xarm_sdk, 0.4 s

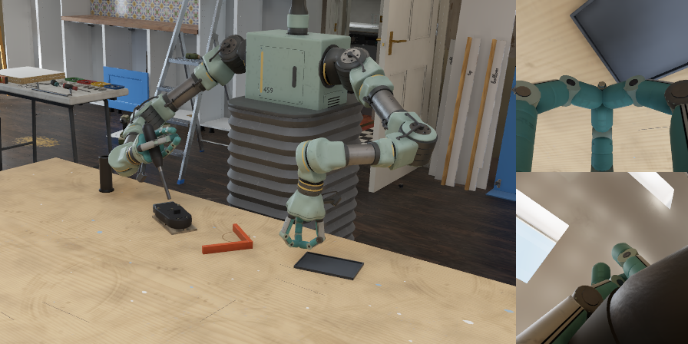R 473 -102 240, 9 88 47, -99 12 -4, 23, tips 0 27 134, 12 12 155, -13 6 154. L 479 334 44, -1 -16 -99, -17 97 -15, 0, tips 0 8 131, 7 -4 132, -6 -4 131. Base. Camera 1760 1157 689, -77 -57 -29, -60 80 3
right.set_servo_cartesian([473.0, -102.4, 239.9, -4.5, 61.7, 78.9])
right.set_gripper_position(139)
right.move_thumb(0.0, 27.2, 134.4)
right.move_index(12.1, 12.1, 155.2)
right.move_middle(-13.0, 6.4, 154.4)
left.set_servo_cartesian([479.1, 333.5, 43.8, -171.3, -2.1, -170.4])
left.set_gripper_position(0)
left.move_thumb(0.0, 8.2, 131.5)
left.move_index(6.7, -4.1, 131.5)
left.move_middle(-6.4, -3.6, 131.0)
base.move(0.0, 0.0, 0.0)

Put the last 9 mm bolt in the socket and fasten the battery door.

right.set_servo_cartesian([473.1, -102.2, 240.3, -4.6, 61.9, 78.8])
right.set_gripper_position(173)
right.move_thumb(7.0, 35.1, 127.6)
right.move_index(11.0, 8.6, 154.6)
right.move_middle(-17.3, 6.2, 156.1)
left.set_servo_cartesian([482.2, 304.9, 50.3, -165.5, 5.6, -207.2])
left.move_thumb(0.0, 6.8, 130.8)
left.move_index(3.6, -2.0, 129.2)
left.move_middle(-3.6, -2.6, 129.6)
base.move(0.0, 0.1, 0.0)
